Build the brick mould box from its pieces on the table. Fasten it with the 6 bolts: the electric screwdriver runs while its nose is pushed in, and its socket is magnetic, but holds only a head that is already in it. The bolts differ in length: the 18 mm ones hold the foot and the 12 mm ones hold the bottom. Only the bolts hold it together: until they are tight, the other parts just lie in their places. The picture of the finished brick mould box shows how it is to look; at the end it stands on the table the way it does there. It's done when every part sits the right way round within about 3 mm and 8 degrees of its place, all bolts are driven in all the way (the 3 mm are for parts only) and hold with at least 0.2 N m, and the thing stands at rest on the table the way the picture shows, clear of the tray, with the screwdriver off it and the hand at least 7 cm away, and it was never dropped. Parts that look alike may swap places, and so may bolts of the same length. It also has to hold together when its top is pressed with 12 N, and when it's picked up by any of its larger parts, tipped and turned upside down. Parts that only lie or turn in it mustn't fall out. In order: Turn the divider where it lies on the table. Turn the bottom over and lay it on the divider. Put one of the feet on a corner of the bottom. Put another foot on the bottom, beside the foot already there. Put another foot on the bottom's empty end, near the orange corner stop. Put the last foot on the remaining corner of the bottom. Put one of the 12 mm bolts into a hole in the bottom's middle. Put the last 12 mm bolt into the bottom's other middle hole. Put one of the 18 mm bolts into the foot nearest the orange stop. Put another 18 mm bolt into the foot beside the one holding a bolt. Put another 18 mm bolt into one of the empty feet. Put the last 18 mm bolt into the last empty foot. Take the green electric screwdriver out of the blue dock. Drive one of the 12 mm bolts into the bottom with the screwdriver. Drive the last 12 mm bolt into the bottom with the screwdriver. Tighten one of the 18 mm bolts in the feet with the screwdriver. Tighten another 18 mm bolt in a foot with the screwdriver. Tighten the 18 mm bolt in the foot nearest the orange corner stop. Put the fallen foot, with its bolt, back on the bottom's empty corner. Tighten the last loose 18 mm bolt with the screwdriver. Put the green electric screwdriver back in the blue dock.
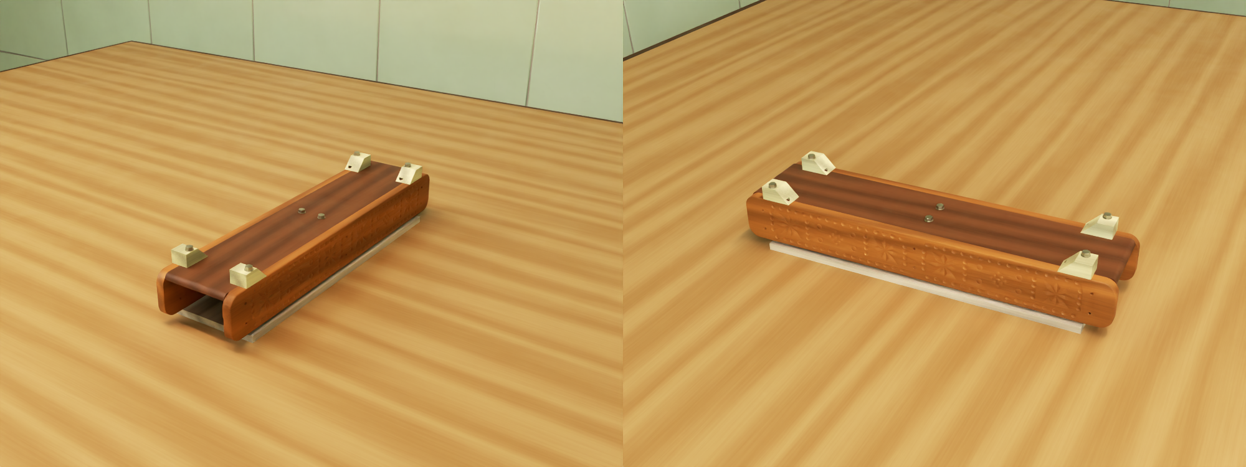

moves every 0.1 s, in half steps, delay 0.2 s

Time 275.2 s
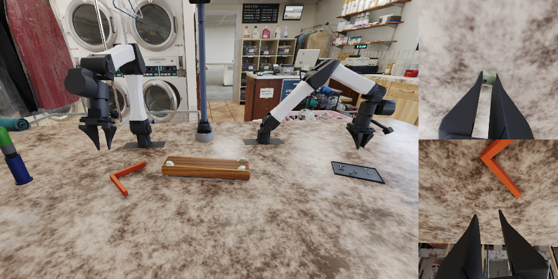C524 R415566385499593462596512527028 L677595444501600500400501509015

hold
L494522501
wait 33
L494522501499496504515
L496520499499498504500
L496518499499500504500
L498502499499500502500
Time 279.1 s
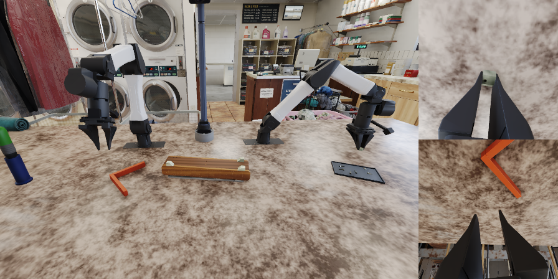C524 R415566385499593462596512527028 L677596443502600500400502508015

L501480496500500497500
L502464497
L503450495498500496500
L501442491497514493500
L494440488495532494500
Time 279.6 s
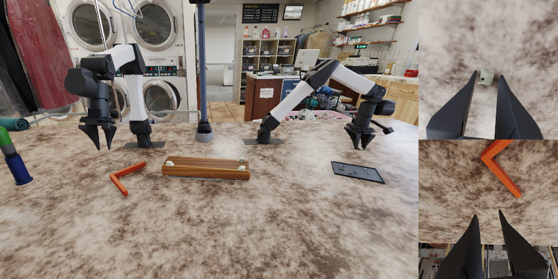C524 R415566385499593462596512527028 L676594443500600500400500509030

L485446487493550493500
L479454488490564493500
L475462490490572493504
L477464491491574491500
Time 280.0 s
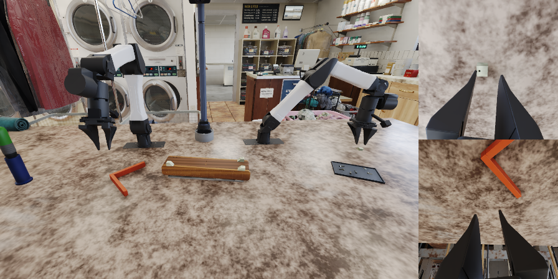C524 R415566385499593462596512527028 L674588442501600497405502531030

L477468494490574490500
L480470498491574489500
L481472499491576489500
L484474501489576488500
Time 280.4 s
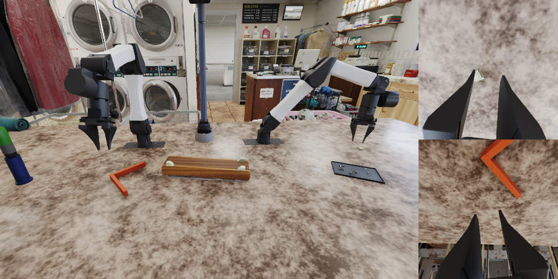C524 R415566385499593462596512527028 L669585441501600491429507570034

L489474502490574486503
L492476504490574486500
L497476505490574483497
L499478504490574483500
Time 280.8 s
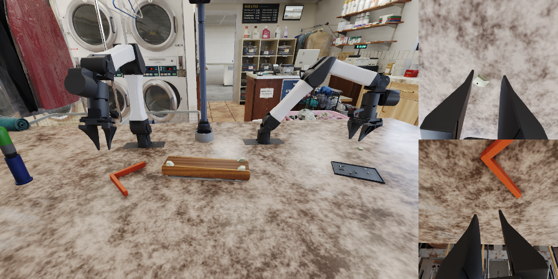C524 R415566385499593462596512527028 L666583443501599485470514594037

L502480504490574483500
L506482502489574480500
L509484501489572480500
L512484501489572480500
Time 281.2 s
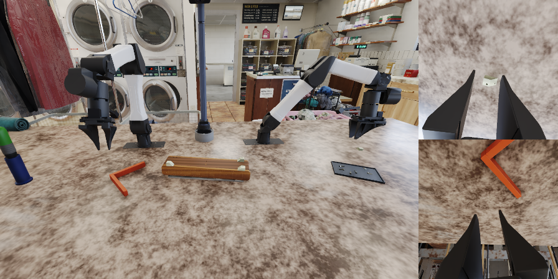C524 R415566385499593462596512527028 L666582445501598478524521595034

L514484500489574478505
L516484499490572476500
L518488495488572475500
L523490492489570473497
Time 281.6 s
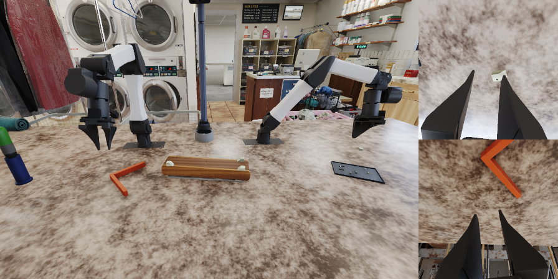C524 R415566385499593462596512527028 L668582446500596473561521576039

L522494489489572473500
L520496489488570475500
L517498490490566476500
L518498485490560476500
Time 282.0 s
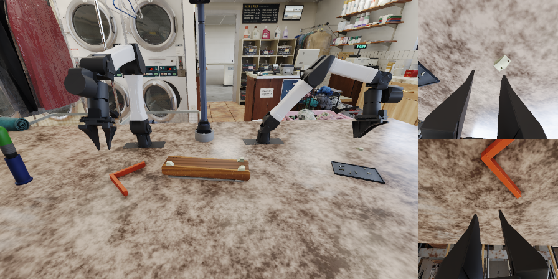C524 R415566385499593462596512527028 L672582445500594466593512534036

L518498485492552477500
L516500484492544480500
L512508486493532485500
L507516490494524491500
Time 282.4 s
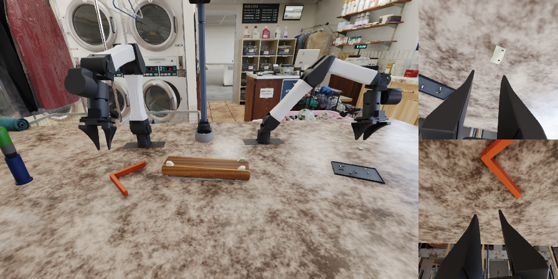C524 R415566385499593462596512527028 L675584444499593463600502504036

L504516491
L501510491497508498500
hold
hold
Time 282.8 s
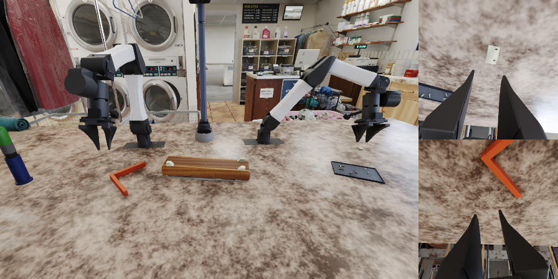C524 R415566385499593462596512527028 L676586443499592461600497491036

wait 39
L501516498499500502500
L505536503499496502500
L505550503498494503496
L502550504
L499540504499498504494
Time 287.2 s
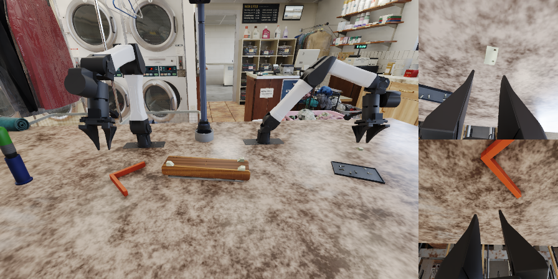C524 R415566385499593462596512527028 L677588443500592460600496491036

L499532504
L497526505
L498520503
hold
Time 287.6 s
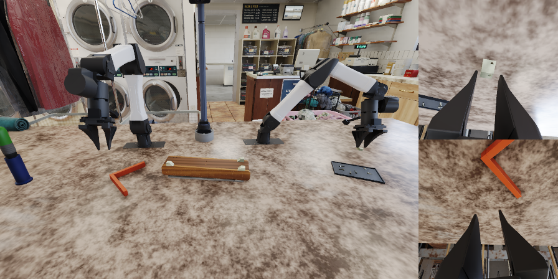C524 R415566385499593462596512527028 L678593443500592460600497492028

L498514503499498504472
hold
hold
hold
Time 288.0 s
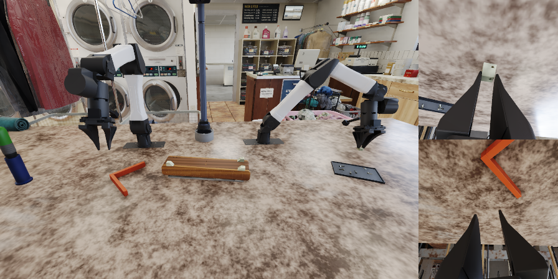C524 R415566385499593462596512527028 L677594444500592460600497493015

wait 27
L496490495498502499500
L491460484499506494500
L469442478499512494500
L437436471501518496500
L410446469501522496500
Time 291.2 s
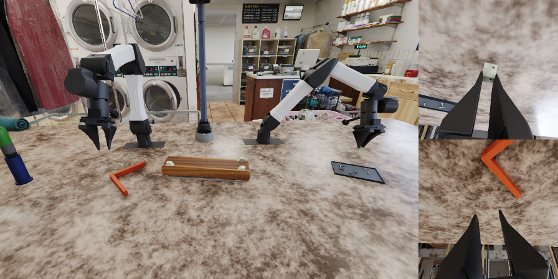C524 R415566385499593462596512527028 L675591442499592460599497490015

L397462470501524496500
L389478474501526496500
L388490475501528498500
L385496473503526500500
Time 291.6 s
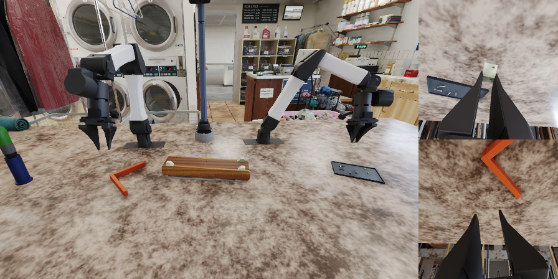C524 R415566385499593462596512527028 L660584436495592460597495478015

L382496469503524500500
L383496465501522498500
L384496463501522498500
L383498465501522498500
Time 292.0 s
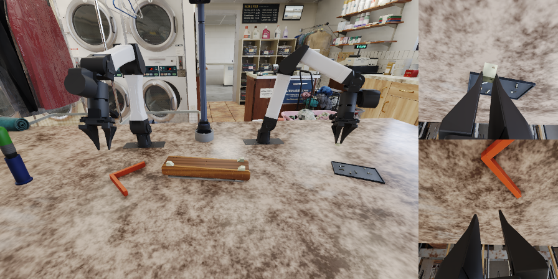C524 R415566385499593462596512527028 L635583430487592463592497461015

L382498469501524498500
L382498476501522498500
L381498483501522498500
L382496488501524498500
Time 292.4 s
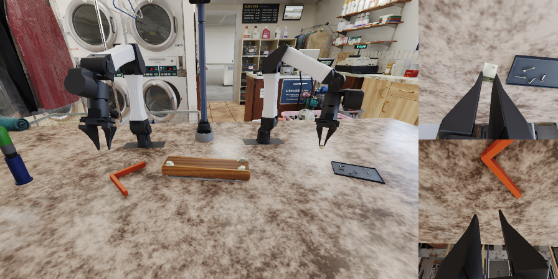C524 R415566385499593462596512527028 L613583423481592465584497447015

L382494488501524498500
L383496489500526500500
L380498490502528501500
L378496486500528500500
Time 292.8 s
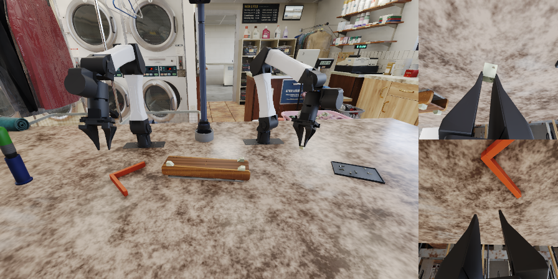C524 R415566385499593462596512527028 L593582420477592468576497435015

L378492479498530499500
L380492477498530499500
L380494480503530500500
L382492476503528500500
